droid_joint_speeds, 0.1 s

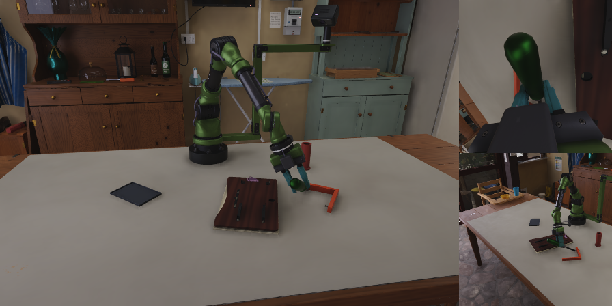R joints -12 33 12 102 18 31 10, 450 246 70, 22 41 -89, -26 -85 -46, 33. Camera 1257 -93 507, -92 14 -36, 15 99 0

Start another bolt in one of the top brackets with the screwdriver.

[-0.01, -0.01, 0.00, 0.00, -0.01, 0.01, 0.01, 1.00]
